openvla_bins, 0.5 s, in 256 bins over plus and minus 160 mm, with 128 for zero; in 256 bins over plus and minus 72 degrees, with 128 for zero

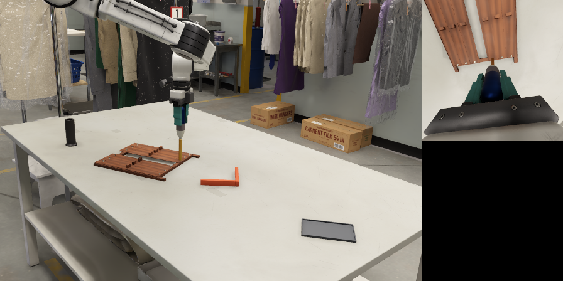R -114 -74 1702, -3 95 31, 42 -27 87, 34. Base. Camera 644, 3 -95 -32

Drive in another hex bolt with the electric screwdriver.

128 129 129 128 128 128 1 128 128 128
